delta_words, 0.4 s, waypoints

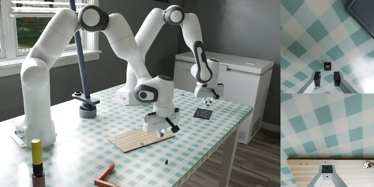R 130 593 1191, 1 100 1, -80 1 -60, 0. L 489 607 1740, 0 100 0, -96 0 -27, 26. Camera 635, 2 31 95, 100 -5 0

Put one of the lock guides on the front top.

R right 0 L left 1 down 12 away 1 ccw 1
